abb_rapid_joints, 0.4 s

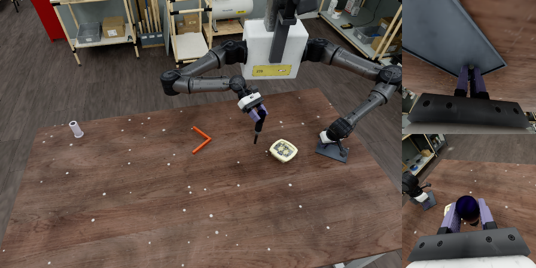R joints 83 57 -75 135 45 -54 -124, 493 -135 1028, 74 52 -43, 57 -82 0, 37. L joints 95 45 -117 106 102 -73 -118, 455 234 780, -26 -3 -97, 11 -99 0, 9. Torso joints 208. Base. Camera 1287 -385 1824, -66 -1 -75, 1 100 -2
T_ROB_R: MoveAbsJ [83.3,57.1,-74.8,135.3,44.9,-54.5,-124.2], vmax, fine, tool0;
T_ROB_R: g_MoveTo 37.0;
T_ROB_L: MoveAbsJ [95.3,45.3,-117.2,105.5,101.8,-73.1,-118.4], vmax, fine, tool0;
T_ROB_L: g_MoveTo 9.4;
Set_torso [208.2];
Set_base [0.0,0.0,0.0];

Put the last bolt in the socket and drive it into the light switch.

T_ROB_R: MoveAbsJ [83.4,57.2,-74.8,135.3,44.9,-54.4,-124.2], vmax, fine, tool0;
T_ROB_R: g_MoveTo 27.2;
T_ROB_L: MoveAbsJ [95.3,45.3,-117.2,105.5,101.8,-73.1,-118.5], vmax, fine, tool0;
T_ROB_L: g_MoveTo 0.4;
Set_base [-0.2,0.0,0.0];
